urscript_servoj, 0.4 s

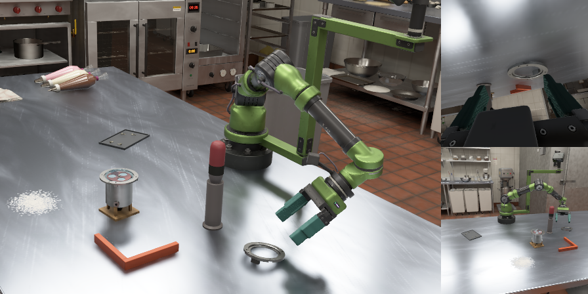R joints -57 61 40 76 -114 113 -78, 233 450 55, 68 -31 -67, 42 91 1, 94. Camera 1037 1230 657, -57 -74 -36, -81 59 6
servoj([-1.0035, 1.0627, 0.6939, 1.3249, -1.9826, 1.9704, -1.3539])
rq_move(0)

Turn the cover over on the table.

servoj([-1.0159, 1.1122, 0.7020, 1.5577, -2.3500, 1.9792, -1.2904])
